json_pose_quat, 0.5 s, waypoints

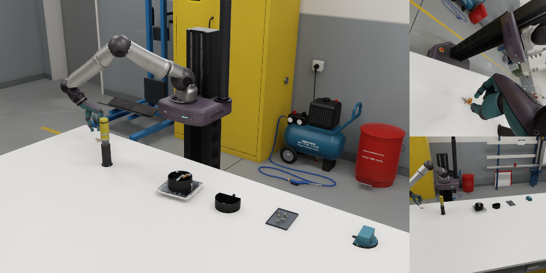R 373 -291 55, 26 28 -92, -82 57 -6, 5, tips 15 33 125, 16 61 125, 6 44 74, -10 40 66, -21 39 59. Base. Camera 1722 1357 880, -74 -55 -38, -60 80 1
{"arm": {"position": [0.373, -0.291, 0.055], "rotation": [0.185, -0.459, 0.867, 0.064], "gripper": 0.005, "thumb": [0.015, 0.033, 0.125], "index": [0.016, 0.061, 0.125], "middle": [0.006, 0.044, 0.074], "ring": [-0.010, 0.040, 0.066], "little": [-0.021, 0.039, 0.059]}, "base": [0.000, 0.000, 0.000]}

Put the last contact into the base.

{"arm": {"position": [0.372, -0.288, 0.013], "rotation": [0.182, -0.456, 0.869, 0.060], "gripper": 0.004, "middle": [0.006, 0.044, 0.073]}}
